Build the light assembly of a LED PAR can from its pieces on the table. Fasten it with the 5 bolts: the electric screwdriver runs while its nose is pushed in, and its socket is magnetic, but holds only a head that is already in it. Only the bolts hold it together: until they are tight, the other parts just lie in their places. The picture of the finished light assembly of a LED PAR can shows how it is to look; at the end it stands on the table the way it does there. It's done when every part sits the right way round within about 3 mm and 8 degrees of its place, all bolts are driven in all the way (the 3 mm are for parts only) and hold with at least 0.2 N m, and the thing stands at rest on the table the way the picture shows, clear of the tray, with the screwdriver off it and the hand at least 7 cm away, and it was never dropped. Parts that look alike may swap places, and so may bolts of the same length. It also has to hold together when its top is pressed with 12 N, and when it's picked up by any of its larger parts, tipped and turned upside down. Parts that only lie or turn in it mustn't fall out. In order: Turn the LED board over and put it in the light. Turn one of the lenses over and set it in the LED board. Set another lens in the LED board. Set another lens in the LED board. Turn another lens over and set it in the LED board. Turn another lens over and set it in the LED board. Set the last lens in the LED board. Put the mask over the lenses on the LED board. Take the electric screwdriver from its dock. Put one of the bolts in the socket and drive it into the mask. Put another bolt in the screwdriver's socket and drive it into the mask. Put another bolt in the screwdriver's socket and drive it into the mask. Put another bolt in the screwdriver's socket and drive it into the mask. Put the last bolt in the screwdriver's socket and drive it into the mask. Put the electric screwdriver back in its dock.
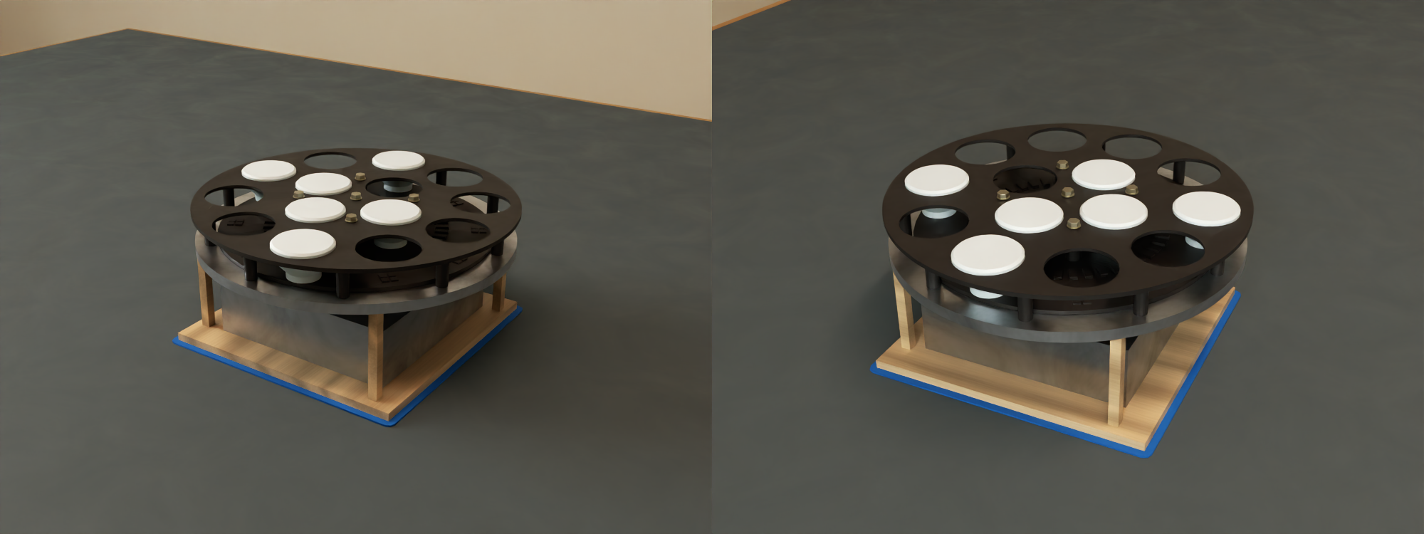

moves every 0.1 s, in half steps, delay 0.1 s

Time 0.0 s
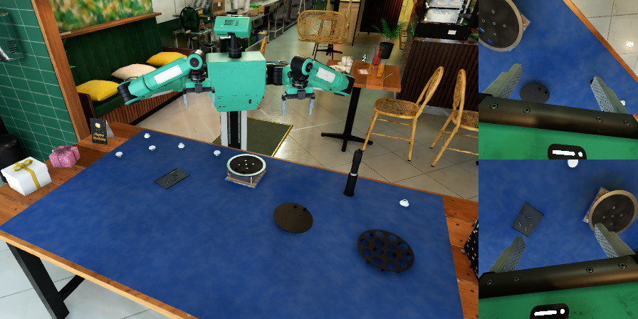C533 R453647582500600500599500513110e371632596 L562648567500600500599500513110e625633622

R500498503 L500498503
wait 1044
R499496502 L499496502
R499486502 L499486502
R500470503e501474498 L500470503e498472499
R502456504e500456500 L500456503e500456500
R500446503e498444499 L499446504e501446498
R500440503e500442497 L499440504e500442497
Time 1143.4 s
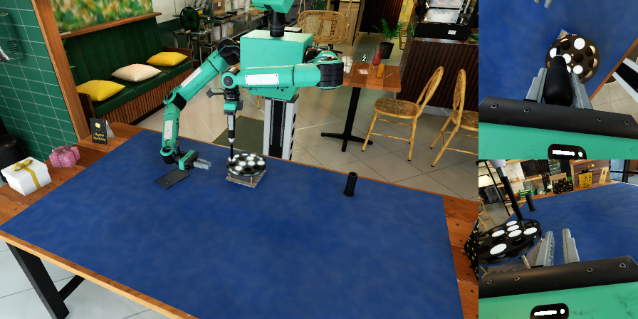C533 R465700539592503462461500408013e409666649 L494657553499600500514500599035e586589527

L582498542
L577498538
L568500534e544492497
Re502496494 L552504528
L532508521498502499500
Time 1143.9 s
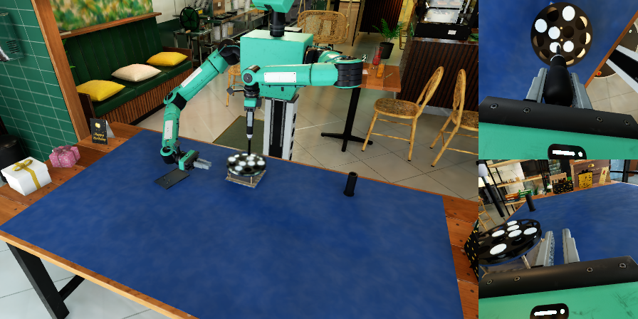C533 R465699539592503461461501408013e410665648 L513657562499600500514500599035e599587526

L517510511
L506502502500500500500
L503502502
hold
hold
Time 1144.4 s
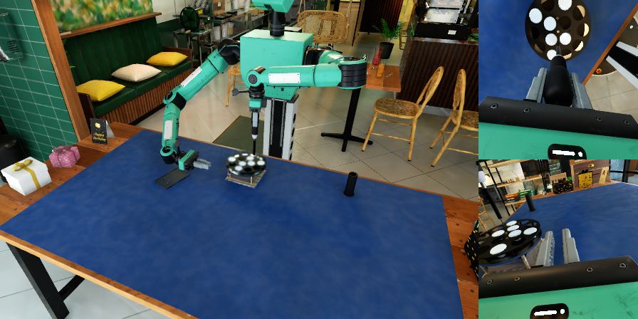C533 R465700539592503462461500408013e409666648 L516659564499600500515500599035e600589526

hold
hold
hold
hold
hold
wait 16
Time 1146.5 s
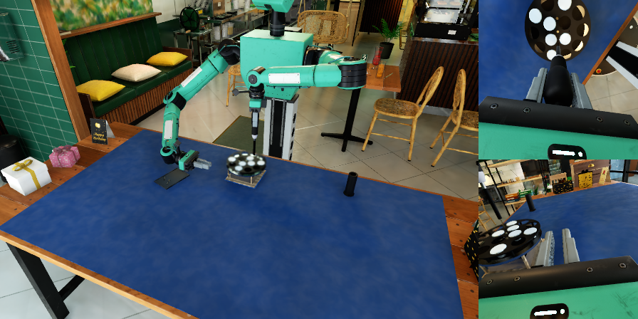C533 R465700539592503462461500408013e409666648 L516659564499600500515500599035e600589526

hold
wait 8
L502498501
L499502502
L498504503
L500504503
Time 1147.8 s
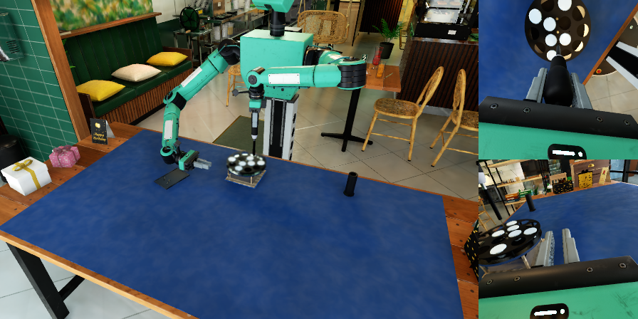C533 R465700539592503462461500408013e409666648 L516660564499600500515500599035e599589526

L502502501
L503500500
L503502500
L502504501
L502506501
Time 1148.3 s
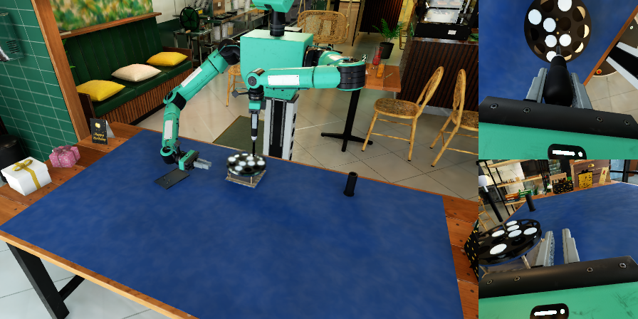C533 R465700539592503462461500408013e409666648 L516662564499600500515500599035e599590525

L502506501
L502508501
L502510501
L504510501
L504508501
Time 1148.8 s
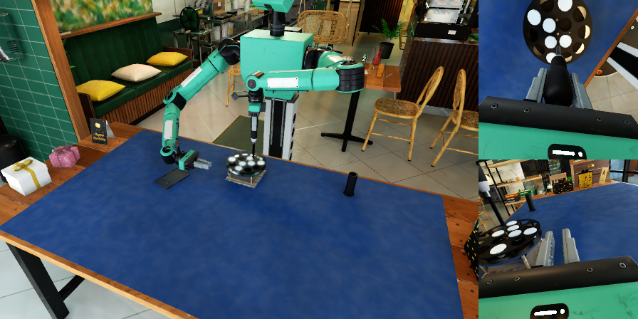C533 R465700539592503462461500408013e409666648 L516665564499600500515500599035e599592525

L503504500
L502502501
L502502501498500499500
L503502502
L502496501
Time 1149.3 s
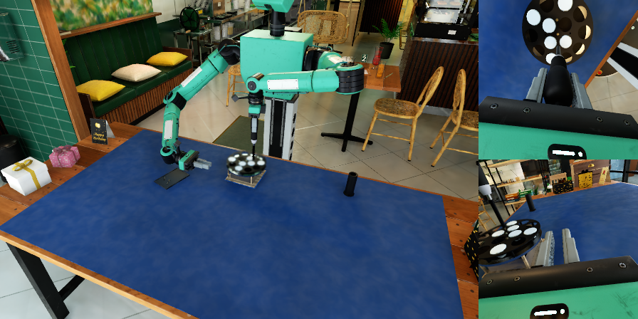C533 R465700540592503462461500408013e409666648 L516666564499600500515500599035e598593525

L503496500
hold
hold
hold
hold
hold
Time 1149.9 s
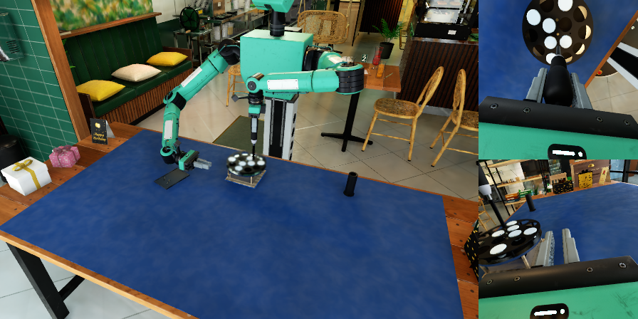C533 R465700539592503462461500408013e409666648 L516666564499600500515500599035e598593525

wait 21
L503498502
L503502502
L502508501
L503510500
L503508500
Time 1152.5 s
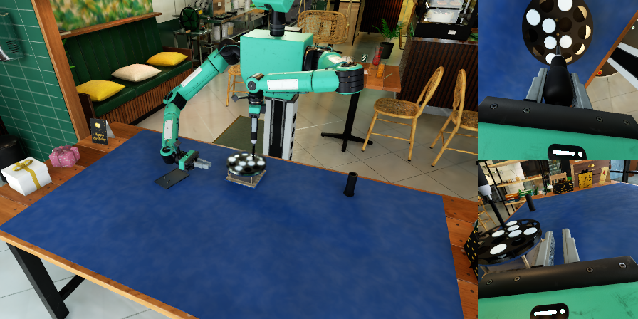C533 R465699540592503462461500408013e409666648 L516667564499600500515500599035e598593525

hold
hold
hold
hold
L504506501e502528497
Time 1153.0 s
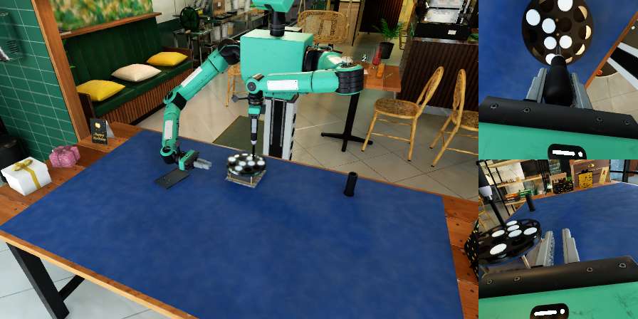C533 R465700540592503462461500408013e409666648 L516667564499600500515500599035e598594525

hold
L504508501
hold
R500498503499500502500 L503508500
R495500503497500508500
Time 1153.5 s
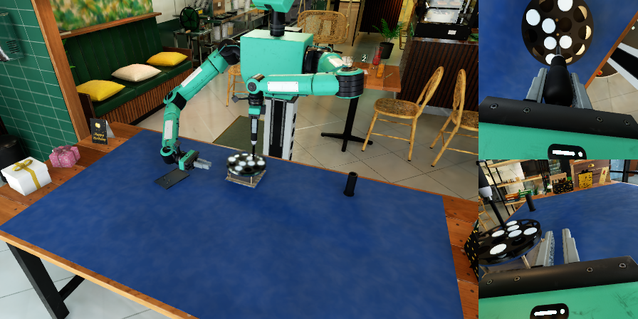C533 R465700540592503462461500408013e409666648 L516667564499600500515500599035e599597525

R489504504493498515500
R479506507486498527500
R471508508483496538500 L503508500
R463510508481494543500
R461512507479490545500 L503508502
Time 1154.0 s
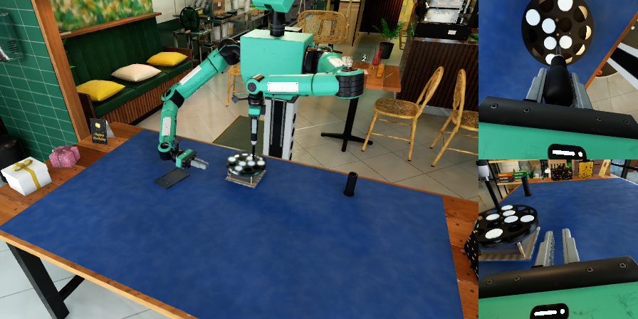C533 R459701541591519462466482408013e405660650 L516667564499600500515500599035e599597525

R460514509479488545500
R461514507481486543500
R461514507482484545500 L503508500
R459514506482482545500
R459514506482480545500
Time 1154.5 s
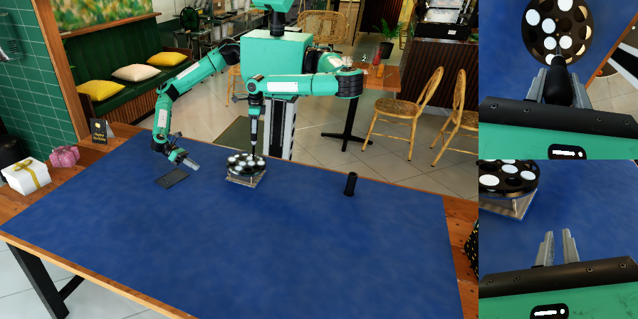C533 R448706543581548467490456411013e400652650 L516668564499600500515500599035e599597525

R461516507485478544500 L504508501
R461514507485476544500 L504510501
R458514508486474543500e490468484
R458516508489472542500
R457518506490472541500
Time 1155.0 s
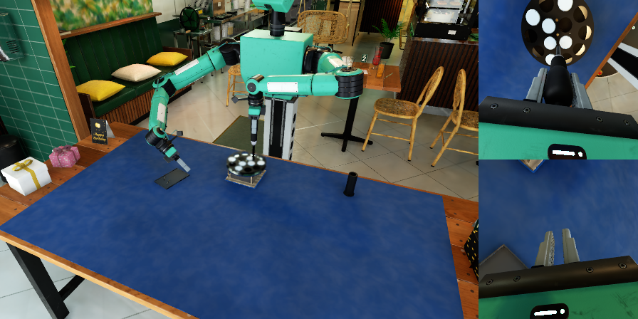C533 R437710544563573474528447420013e396644648 L516668564499600500515500599035e599597524

R459518506493470541500
R459516506494468539500
R461514507494466539500
R460516509497466539500
R461516507500466538500
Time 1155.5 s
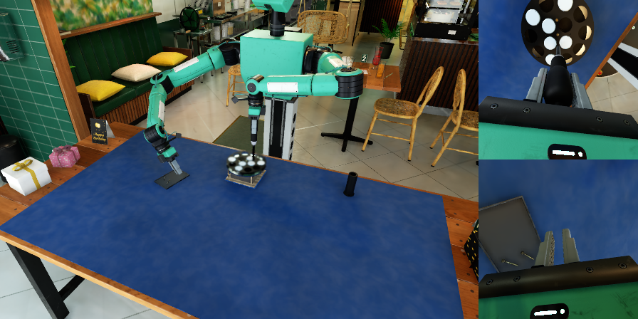C533 R425715546540590484567459438013e396639644 L516668564499600500515500599035e599597524

R459518506501464537500
R461522504504464537500
R465524505507464533500 L503510500
R471524508508464532500
R475524506506470528500
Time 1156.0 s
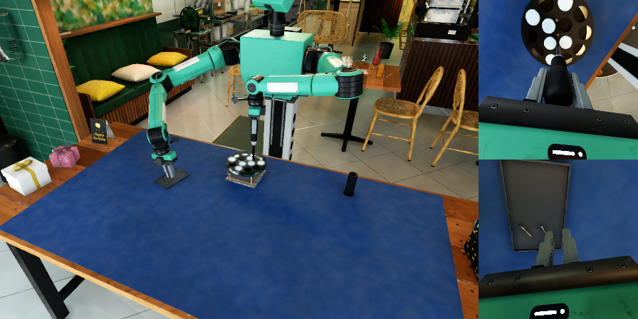C533 R415721547513599495593486465013e398636637 L515668564499600500515500599035e598597524

R485518503505478519500
R492510501506486512500 L504508501
R499504502
L504508501
hold
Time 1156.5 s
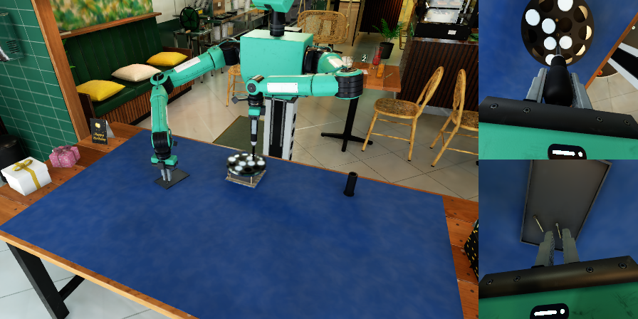C533 R411725548500600500598500479013e399636634 L516668564499600500515500599035e599597524

L504510501
hold
hold
hold
hold
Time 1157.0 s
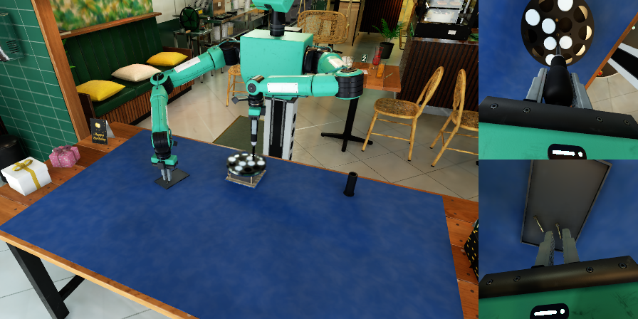C533 R411725548500600500598500478013e399636634 L516668564499600500515500599035e599598524

hold
hold
hold
hold
L503510500
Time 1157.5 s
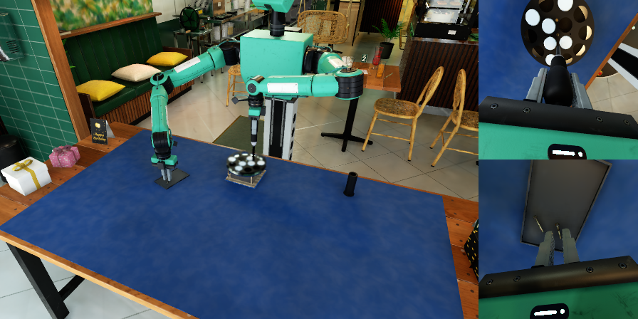C533 R411725548500600500598500478013e399636634 L516669564499600500515500599035e599598524

hold
hold
hold
hold
hold
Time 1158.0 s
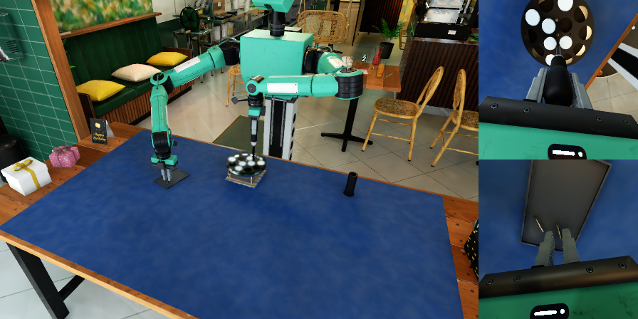C533 R411725548500600500598500478013e399636634 L516669564499600500515500599035e599598524

hold
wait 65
R503498500499500502496
R503500500499498502500
R503502500
R503504500500496500500
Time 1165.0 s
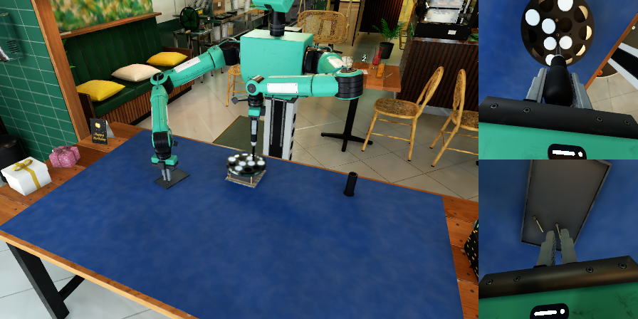C533 R411725548500600500598500479009e399637634 L516669564499600500515500599035e599598524

R503506500500494500500
R503508500
R503510502
R502508501
R502508501
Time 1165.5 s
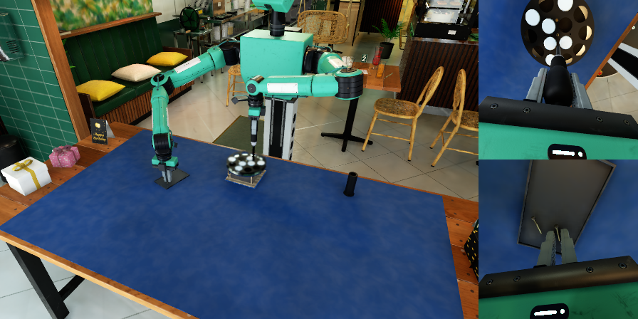C533 R412728548500600500598500482009e399637634 L516669564499600500515500599035e599598524

R503506500
R503504500
R501502498
R503502500
R502498501
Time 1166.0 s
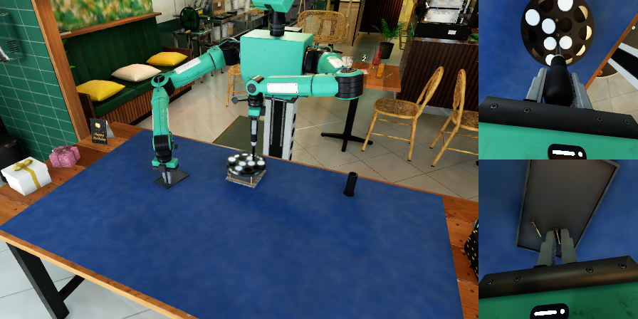C533 R412729548500600500598500482009e400638633 L516669564499600500515500599035e599598524

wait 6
R503498500
hold
hold
R503498500500500500491
hold
hold
hold
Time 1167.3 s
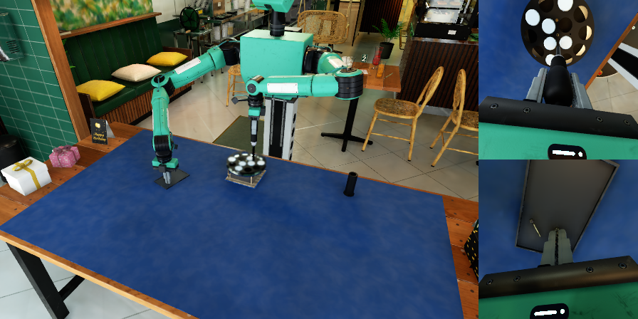C533 R412729548500600500598500482001e400638633 L516669564499600500515500599035e599598524

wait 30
R502494501 L504506501
R502488501498502499500 L504498501
R506478499497508495500 L501486498
R513468500496516486500 L495474496498496499500
R521462499495526478500 L482462491497492500500
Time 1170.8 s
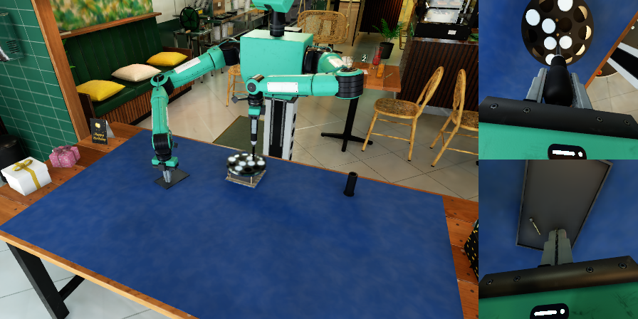C533 R413726547505600498597495476001e399637635 L515666563500600501514499599035e598596525

R530462501492534471500 L467456487497488500500
R536466500492538465500 L454462481500484500500
R538470497494540462500 L445472476500482500500
R544472497497538462500 L441478471499480502500
R547472496499538463500 L441480471499480502500
